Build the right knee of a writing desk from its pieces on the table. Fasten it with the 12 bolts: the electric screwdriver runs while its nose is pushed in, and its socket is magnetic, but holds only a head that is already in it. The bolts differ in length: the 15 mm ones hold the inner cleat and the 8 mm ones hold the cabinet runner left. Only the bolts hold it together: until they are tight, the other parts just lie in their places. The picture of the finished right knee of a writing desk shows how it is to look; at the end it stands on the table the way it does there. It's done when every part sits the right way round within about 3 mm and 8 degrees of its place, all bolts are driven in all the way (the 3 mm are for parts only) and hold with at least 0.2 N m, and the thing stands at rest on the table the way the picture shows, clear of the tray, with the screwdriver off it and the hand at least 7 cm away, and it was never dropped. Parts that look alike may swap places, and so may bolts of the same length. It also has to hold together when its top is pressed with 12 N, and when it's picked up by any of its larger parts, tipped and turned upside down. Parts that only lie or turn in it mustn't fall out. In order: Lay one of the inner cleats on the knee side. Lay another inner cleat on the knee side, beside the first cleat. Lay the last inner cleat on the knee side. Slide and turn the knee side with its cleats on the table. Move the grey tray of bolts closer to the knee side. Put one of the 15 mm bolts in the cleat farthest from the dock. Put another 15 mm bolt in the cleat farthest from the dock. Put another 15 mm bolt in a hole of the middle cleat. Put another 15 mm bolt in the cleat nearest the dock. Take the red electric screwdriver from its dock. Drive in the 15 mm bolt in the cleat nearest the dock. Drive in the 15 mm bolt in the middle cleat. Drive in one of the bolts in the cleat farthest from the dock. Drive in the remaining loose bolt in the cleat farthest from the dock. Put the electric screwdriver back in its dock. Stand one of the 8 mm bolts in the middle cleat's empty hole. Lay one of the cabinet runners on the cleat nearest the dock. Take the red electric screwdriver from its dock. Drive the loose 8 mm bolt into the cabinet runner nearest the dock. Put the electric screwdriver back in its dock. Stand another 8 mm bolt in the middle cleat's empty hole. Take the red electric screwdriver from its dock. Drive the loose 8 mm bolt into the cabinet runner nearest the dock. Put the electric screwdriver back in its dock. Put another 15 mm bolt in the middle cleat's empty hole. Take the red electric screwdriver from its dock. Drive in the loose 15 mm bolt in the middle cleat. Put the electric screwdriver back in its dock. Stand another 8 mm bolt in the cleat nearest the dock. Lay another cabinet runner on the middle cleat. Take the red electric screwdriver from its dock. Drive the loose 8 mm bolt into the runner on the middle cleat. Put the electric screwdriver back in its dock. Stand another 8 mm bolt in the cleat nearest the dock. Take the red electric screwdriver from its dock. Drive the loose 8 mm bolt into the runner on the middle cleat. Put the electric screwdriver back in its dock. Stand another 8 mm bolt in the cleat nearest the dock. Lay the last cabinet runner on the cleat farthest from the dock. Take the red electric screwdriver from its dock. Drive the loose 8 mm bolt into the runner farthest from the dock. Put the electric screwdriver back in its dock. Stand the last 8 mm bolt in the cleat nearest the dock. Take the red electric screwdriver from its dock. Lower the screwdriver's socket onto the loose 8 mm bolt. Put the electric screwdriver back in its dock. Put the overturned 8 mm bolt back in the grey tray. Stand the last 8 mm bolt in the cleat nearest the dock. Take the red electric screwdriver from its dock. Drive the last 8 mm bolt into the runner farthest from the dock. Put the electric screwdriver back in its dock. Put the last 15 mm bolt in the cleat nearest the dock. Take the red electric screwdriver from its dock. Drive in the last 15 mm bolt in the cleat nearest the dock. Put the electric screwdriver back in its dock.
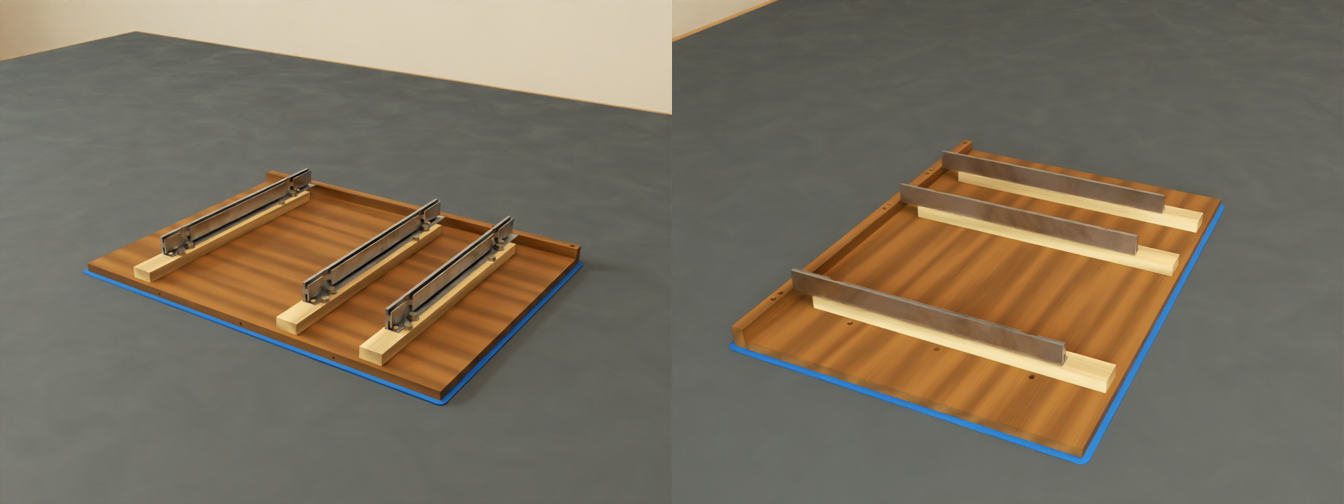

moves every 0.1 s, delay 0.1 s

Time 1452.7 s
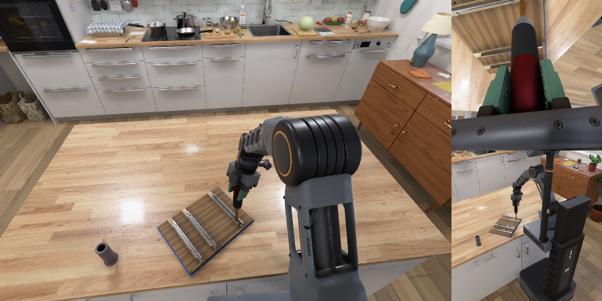C543 R510657365480597483566501425035e531554309

hold
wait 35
R500494500
R499484499
R490480496500499500500
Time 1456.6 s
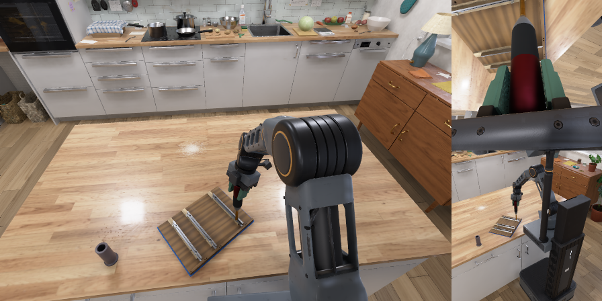C543 R510656365480597483566501425035e531554309

R477484491500497499500
R465489489499496499500
R458491486499496499500
R454491486499496499500
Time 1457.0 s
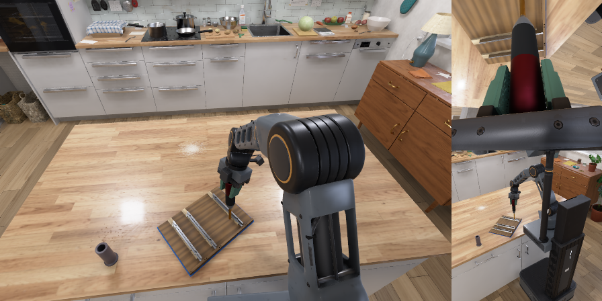C543 R500649362482597482569499427035e528551305

R452489486498497498500
R452489486498499498500
R452489485499500498500
R451489483499501498500
